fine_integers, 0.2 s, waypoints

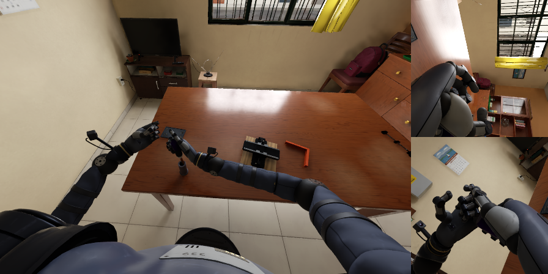R 407 230 244, -39 92 7, 92 38 8, 0, tips 66 95 78, 21 55 89, 5 52 87, -12 50 84, -29 54 81. L 468 255 324, 38 -82 43, -88 -17 45, 15, tips 17 -25 106, 17 -68 108, 6 -43 74, -10 -40 66, -21 -39 59. Base. Head 9 50. Camera 126 14 697, 63 10 -77, 16 -99 0
40670,23028,24423,-8241,-13591,-9941,0,6551,9542,7849,2147,5472,8927,505,5183,8675,-1188,4995,8406,-2945,5427,8150,46832,25548,32444,11714,-3702,13139,1548,1703,-2528,10637,1716,-6843,10761,639,-4309,7399,-976,-4035,6594,-2134,-3892,5941,0,0,0,1629,8733

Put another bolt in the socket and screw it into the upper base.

40835,22754,26916,-8394,-13771,-9906,0,6430,9535,7955,2156,5216,8504,507,4911,8190,-1187,4803,7977,-2923,5391,8077,46806,25453,32492,11751,-3693,13159,1558,1694,-2501,10636,1673,-6789,10750,640,-4311,7409,-976,-4036,6602,-2130,-3891,5905,30,0,3,1612,8733
